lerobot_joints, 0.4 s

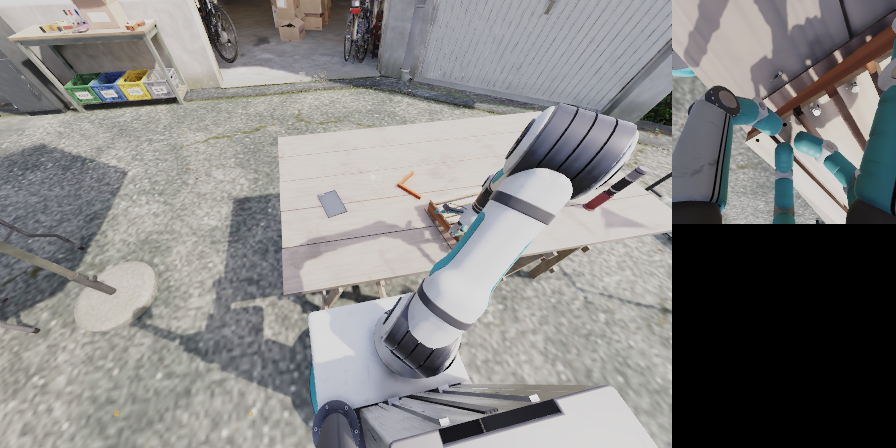R joints 50 31 109 0 40 34, 385 -385 847, 0 0 -100, 11 -99 0, 19, tips 0 -17 132, 113 -37 129, 10 14 133, -11 15 134, -113 -37 129. Torso joints 637. Base. Head -11 55. Camera 13 171 1573, 57 -11 -82, -18 -98 0
{"j1.pos": 50.0, "j2.pos": 31.1, "j3.pos": 109.2, "j4.pos": 0.2, "j5.pos": 39.7, "j6.pos": 33.9, "grip.pos": 12, "thumb_x.pos": 0.0, "thumb_y.pos": -16.5, "thumb_z.pos": 132.4, "index_x.pos": 112.6, "index_y.pos": -36.7, "index_z.pos": 129.1, "middle_x.pos": 10.2, "middle_y.pos": 14.0, "middle_z.pos": 133.3, "ring_x.pos": -10.7, "ring_y.pos": 14.8, "ring_z.pos": 133.6, "little_x.pos": -112.5, "little_y.pos": -36.6, "little_z.pos": 129.4, "t1.pos": 637.1, "forward.pos": 0.0, "left.pos": 0.0, "turn_left.pos": 0.0, "pan.pos": -10.6, "tilt.pos": 54.7}

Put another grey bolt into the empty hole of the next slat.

{"j1.pos": 51.6, "j2.pos": 25.0, "j3.pos": 112.3, "j4.pos": 0.2, "j5.pos": 42.8, "j6.pos": 32.3, "grip.pos": 8, "thumb_x.pos": 0.0, "thumb_y.pos": -14.3, "thumb_z.pos": 130.2, "index_x.pos": 106.7, "index_y.pos": -34.8, "index_z.pos": 134.0, "middle_x.pos": 8.2, "middle_y.pos": 11.0, "middle_z.pos": 131.3, "ring_x.pos": -8.7, "ring_y.pos": 11.9, "ring_z.pos": 131.6, "little_x.pos": -106.2, "little_y.pos": -34.4, "little_z.pos": 134.7, "t1.pos": 637.1, "forward.pos": 0.0, "left.pos": -0.2, "turn_left.pos": 0.0, "pan.pos": -10.6, "tilt.pos": 54.6}
